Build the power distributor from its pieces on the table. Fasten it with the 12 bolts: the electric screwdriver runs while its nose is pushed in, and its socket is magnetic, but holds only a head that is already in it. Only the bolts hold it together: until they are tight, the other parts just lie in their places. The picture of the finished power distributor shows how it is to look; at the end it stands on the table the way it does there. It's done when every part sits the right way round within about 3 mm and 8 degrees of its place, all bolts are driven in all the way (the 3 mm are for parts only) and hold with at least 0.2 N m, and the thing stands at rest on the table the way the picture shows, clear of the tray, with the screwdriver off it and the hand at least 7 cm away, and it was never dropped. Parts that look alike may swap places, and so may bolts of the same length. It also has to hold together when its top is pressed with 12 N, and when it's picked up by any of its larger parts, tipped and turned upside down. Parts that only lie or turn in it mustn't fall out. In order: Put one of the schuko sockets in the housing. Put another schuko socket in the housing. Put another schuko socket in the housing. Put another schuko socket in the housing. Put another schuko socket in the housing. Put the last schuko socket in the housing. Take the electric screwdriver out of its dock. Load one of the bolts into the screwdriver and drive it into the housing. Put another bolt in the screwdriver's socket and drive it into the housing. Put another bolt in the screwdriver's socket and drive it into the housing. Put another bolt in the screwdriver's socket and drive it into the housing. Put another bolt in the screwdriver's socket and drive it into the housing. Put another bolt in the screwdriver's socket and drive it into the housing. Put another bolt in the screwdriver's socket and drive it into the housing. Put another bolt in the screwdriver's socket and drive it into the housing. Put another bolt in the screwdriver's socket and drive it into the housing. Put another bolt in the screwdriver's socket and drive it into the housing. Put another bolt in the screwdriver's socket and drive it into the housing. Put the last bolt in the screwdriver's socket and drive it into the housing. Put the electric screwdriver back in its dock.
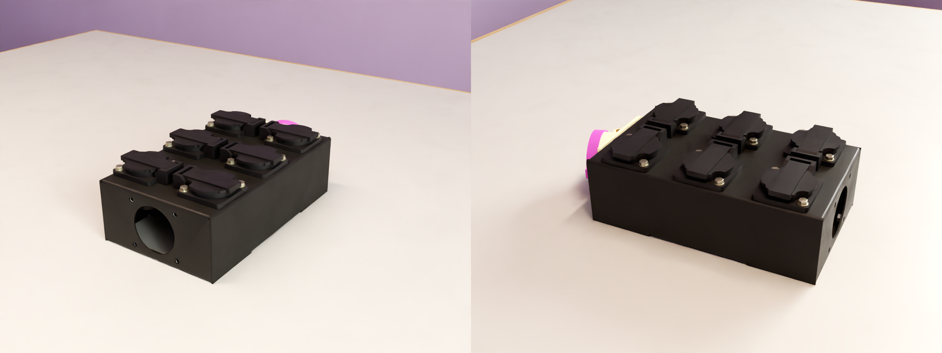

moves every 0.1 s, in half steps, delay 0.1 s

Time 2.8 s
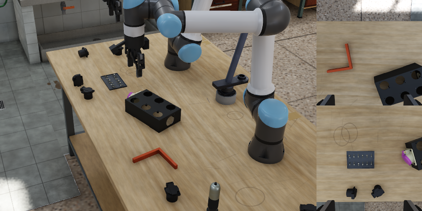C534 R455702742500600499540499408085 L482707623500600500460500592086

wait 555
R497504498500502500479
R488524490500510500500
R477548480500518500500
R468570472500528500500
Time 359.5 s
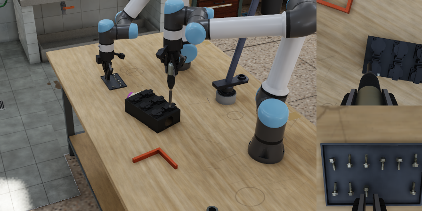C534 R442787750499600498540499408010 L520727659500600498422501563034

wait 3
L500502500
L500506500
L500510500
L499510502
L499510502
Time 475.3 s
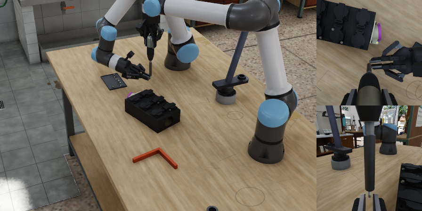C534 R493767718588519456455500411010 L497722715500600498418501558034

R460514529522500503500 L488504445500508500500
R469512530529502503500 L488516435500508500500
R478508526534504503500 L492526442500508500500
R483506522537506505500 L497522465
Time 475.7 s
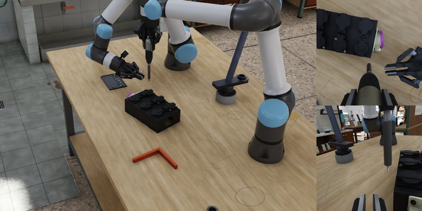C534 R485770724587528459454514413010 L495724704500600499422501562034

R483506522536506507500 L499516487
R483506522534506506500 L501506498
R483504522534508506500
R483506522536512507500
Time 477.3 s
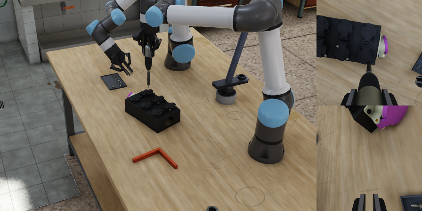C534 R470775743560576476420558486010 L495727701500600499422501563034

R484504518526524512500
R485502516523526513500
R486504517523526513500
R484504518523526513500
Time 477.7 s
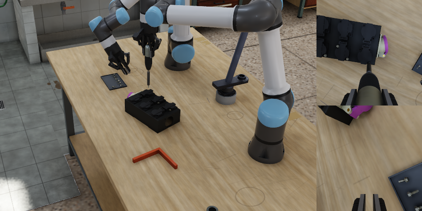C534 R467776747549585480415552512010 L495727701500600499422501563034

R484504518521526511500
R485502519520528513500
R486504517519528515500
R486506517517530514500
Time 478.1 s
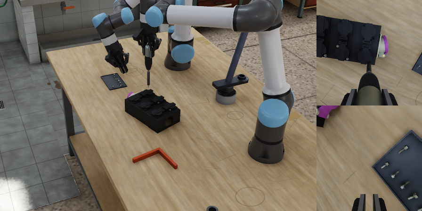C534 R463777751537592485416540538010 L495727701500600499422501563034

R486504517516530513500
R485504519515530514500
R484504518516530515500
R485506519515530514500
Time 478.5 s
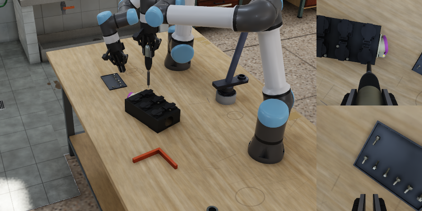C534 R460778755525596489425527560010 L495727701500600499422501563034

R485506516515530514500
R486506517512530515500
R485506516511532517500
R485510519511532517500
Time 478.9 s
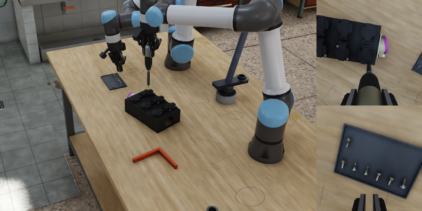C534 R457779759513599494439513578010 L495727701500600499422501563034

R486512517509530515500
R490522515507526514500
R492530512505522510500
R494530506503512507500
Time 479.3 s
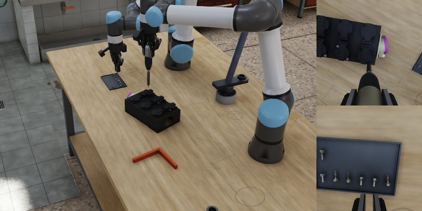C534 R454783762502600498457502590010 L495727701500600499422501563034

R496524502
R500514500
hold
R500500500
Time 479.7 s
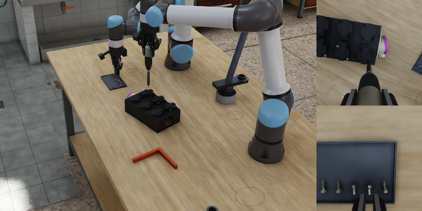C534 R453787763500600499460501592010 L495727701500600498422501563034

hold
hold
hold
hold
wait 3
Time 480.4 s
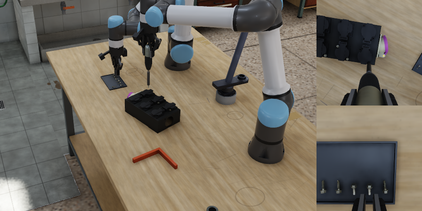C534 R453787763499600499460501592010 L495727701500600498422501563034

hold
hold
hold
hold
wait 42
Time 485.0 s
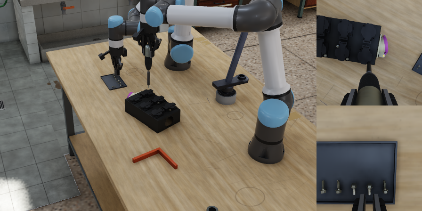C534 R453787763499600499460501592010 L495727701500600498422501563034

hold
hold
hold
hold
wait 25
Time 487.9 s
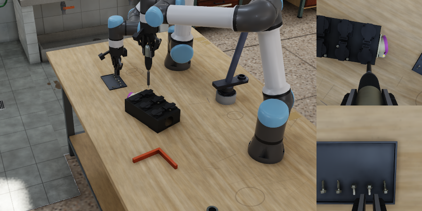C534 R453787763499600499460501592010 L495727701500600498422501563034

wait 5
L500500500
L497506501
L497510501
L498512499
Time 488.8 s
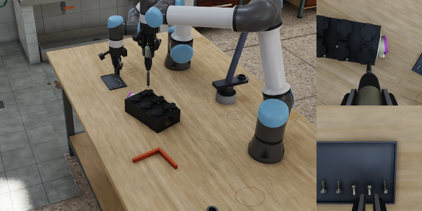C534 R453787763499600499460501592010 L495729701500600498422501563034

L500510500
L500510500
L500508500
L500506500
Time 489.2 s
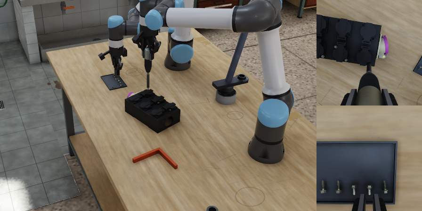C534 R453787763499600499460501592010 L495731701500600498422501563034

L500504500
L500504500
hold
hold
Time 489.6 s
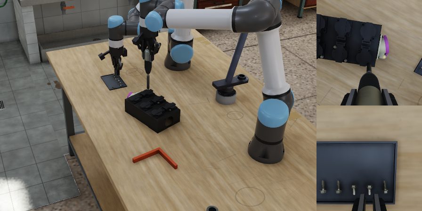C534 R453787763499600499460501592010 L495732701500600498422501563034

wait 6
L500500500
L500504500
L500508500
L500512500
L500512500
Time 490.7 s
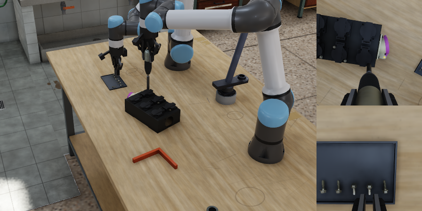C534 R453787763499600499460501592010 L495733701500600499422501563034

L500514500
hold
L500510500
L500510500
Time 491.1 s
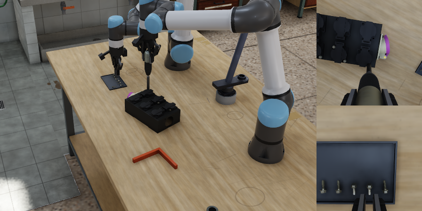C534 R453787763499600499460501592010 L495734701500600498422501563034

L500512500
hold
hold
L500512500
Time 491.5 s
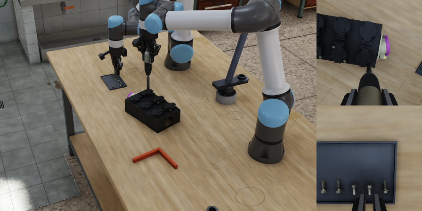C534 R453787763499600499460501592010 L495735701500600498422501563034

hold
hold
L500512500
hold
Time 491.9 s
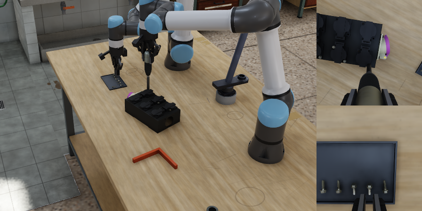C534 R453787763499600499460501592010 L495735701501600498422501563034

L500512500
hold
L500512500
hold
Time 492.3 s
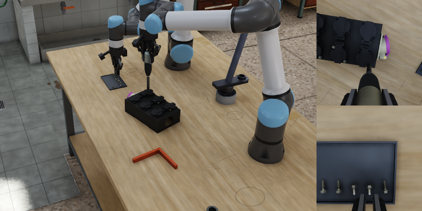C534 R453787763499600499460501592010 L495735701501600498422501563034

L500512500
hold
hold
L500512500
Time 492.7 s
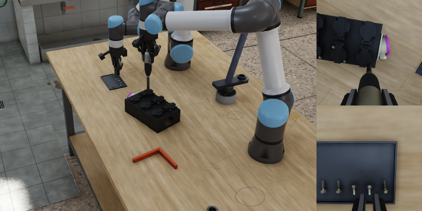C534 R453787763499600499460501592010 L495735701500600498422501563034

hold
hold
L500512500
hold
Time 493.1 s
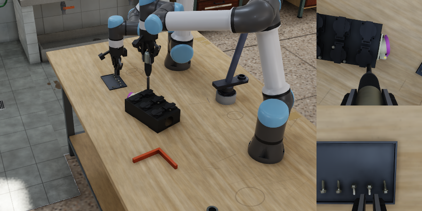C534 R453787763499600499460501592010 L495735701500600498422501563034

hold
hold
L500512500
hold
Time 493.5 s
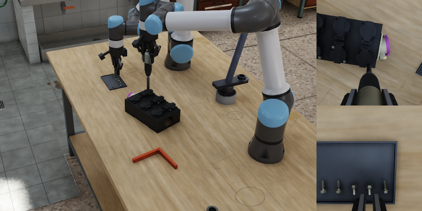C534 R453787763499600499460501592010 L495736701500600498422501563034

hold
hold
hold
hold
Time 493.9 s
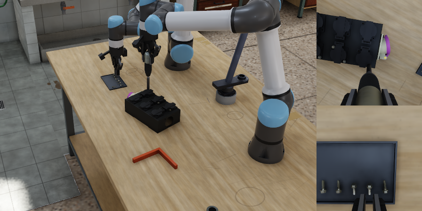C534 R453787763499600499460501592010 L495736701500600498422501563034

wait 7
L500506500
L500500500
L500486500
L501474503
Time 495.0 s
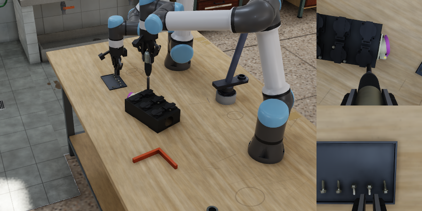C534 R453787763499600499460501592010 L495734701500600498422501563034

L502454511500496500500
L504442524500488500500
L503444543500480500500
L506456557500474500500
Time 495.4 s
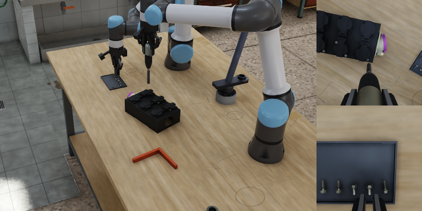C534 R453787763499600499460501592010 L495724706500600499417501556034

L506470549500478500500
L503480533500484500500
L502490516
hold
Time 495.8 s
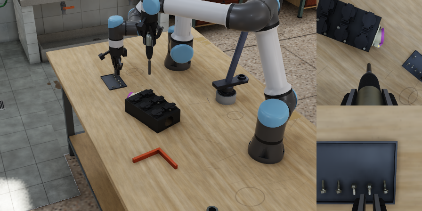C534 R453787763499600499460501592010 L496719714500600498411501545034

hold
hold
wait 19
R498504499
R498508499
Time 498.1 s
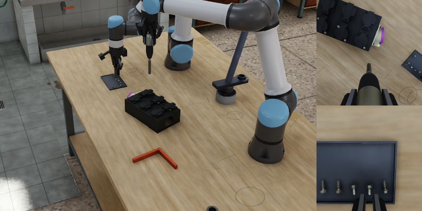C534 R453787763499600499460501592010 L496719714500600498411501545034

R500512500
R500510500
R500510500
R500508500
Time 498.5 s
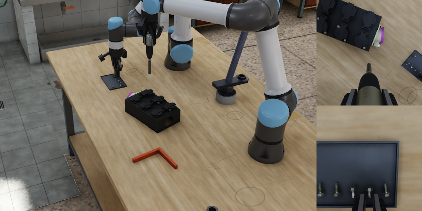C534 R453789763499600499460501592010 L496719714500600498411501545034

R500508500
R500506500
R500506500
R500500500
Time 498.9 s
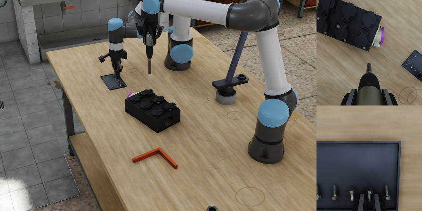C534 R453791763500600499460501592010 L496719714500600498411501545034

hold
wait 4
R500500500500500500490
hold
hold
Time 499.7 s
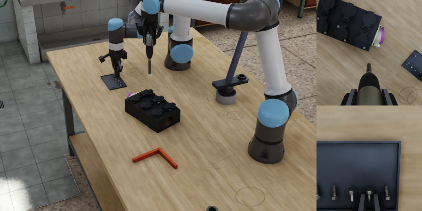C534 R453791763500600499460501592003 L496719714500600498411501545034

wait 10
R500498500
R500484500
R500470500498498499500
R506466494497486493500
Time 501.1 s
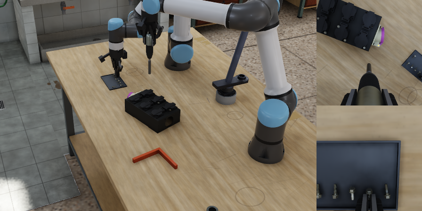C534 R453788763499600499460501591003 L496719714500600498411501545034

R512468486494474487500
R515478481492468483500
R516486479490466482500
R515490481489466483500
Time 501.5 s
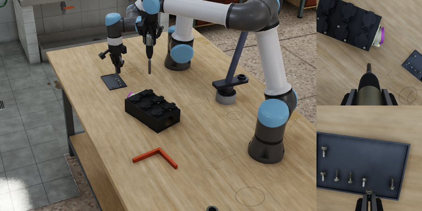C534 R456783760509599495443509582003 L496719714500600498411501545034

R514492483487468484500
R515496481487468484500
R516496479487468484500
R518496480485468486500
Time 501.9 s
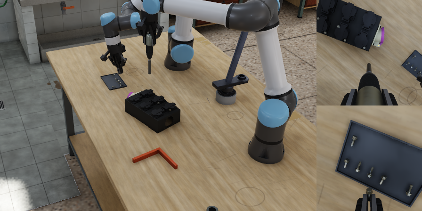C534 R459781755522597490426523563003 L496719714500600498411501545034

R518494480483468486500
R515496481481470485500
R514494483481470485500
R516494482481470485500
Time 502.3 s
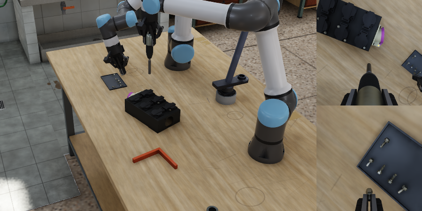C534 R463780751535592485417538540003 L496719714500600498411501545034

R518494480480472487500
R515494481478472486500
R515494481477472487500
R515494481477472487500
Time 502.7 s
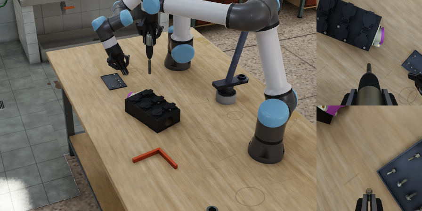C534 R466779747548586481415550514003 L496719714500600498411501545034

R516494479475472486500
R517494478474474488500
R516494479473476490500
R516494479472476489500
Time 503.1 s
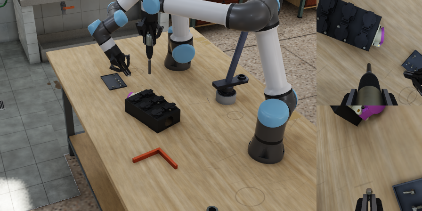C534 R470777742559578477419557487003 L496719714500600498411501545034

R518494480470478488500
R518492480472478489500
R518492480471480490500
R517494478469480489500
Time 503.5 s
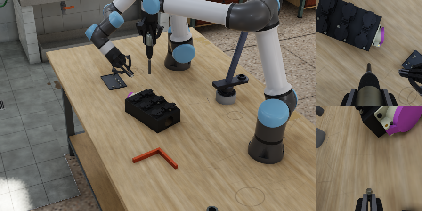C534 R474776738569567472428558461003 L496719714500600498411501545034

R518494476469482489500
R520492477468482491500
R518492480465484491500
R518492480465486491500
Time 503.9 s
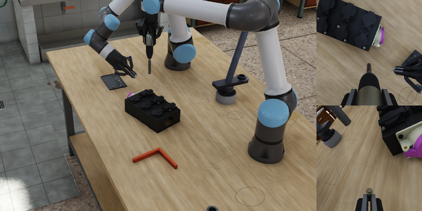C534 R478774733577555468439549438003 L496719714500600498411501545034

R516492479465488491500
R517492478465488491500
R517492478465488491500
R520492477464490493500
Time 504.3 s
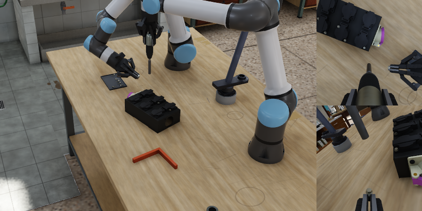C534 R482772728583541463449534421003 L496719714500600498411501545034

R521492475463494495500
R525490473461496494500
R529488471463496495500
R533484471469498496500
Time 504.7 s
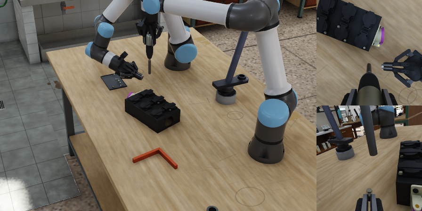C534 R487770723587527458454512412003 L496719714500600498411501545034

R536480474478500497500
R532484480488500497500
R520490487
R510496495
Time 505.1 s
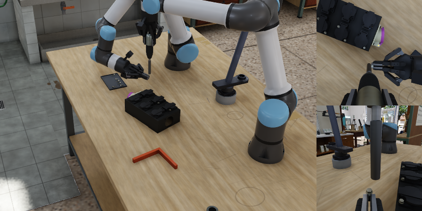C534 R494767717588519456455500411003 L496719714500600498411501545034

R503498499
hold
hold
hold
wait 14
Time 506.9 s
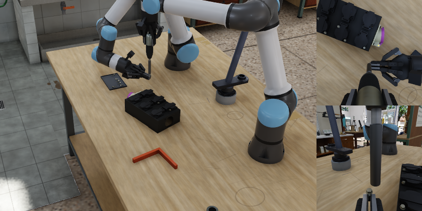C534 R495766717588519456455500411003 L496719714500600498411501545034

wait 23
L503500507500502500500
L505502515500504500500
L502504511500506500500
L502504504500506500500
L502504501500504500500
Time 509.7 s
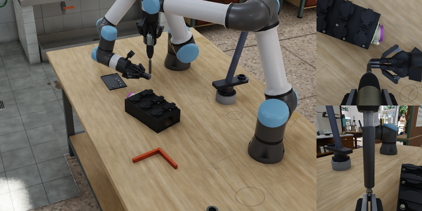C534 R495766717588519456455500411003 L497720716500600498412501548034

L500504500
L500504500
L500504500
L500504500
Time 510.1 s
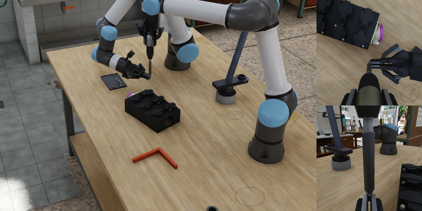C534 R495766717588519456455500411003 L497721716500600498413501549034

hold
L500498500500496500500
L500498500500490500500
L500498500500500500500
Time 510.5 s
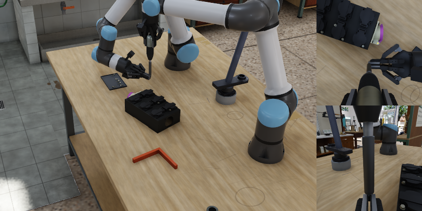C534 R495766717588519456455500411003 L497722716500600498412501547034

L500498500500516500500
L500498500500516500500
L500498500500508500500
hold
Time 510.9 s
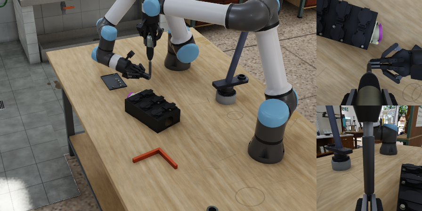C534 R495766717588519456455500411003 L497722716500600498416501554034

hold
hold
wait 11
R500500500500500500514
R500500500500500500504
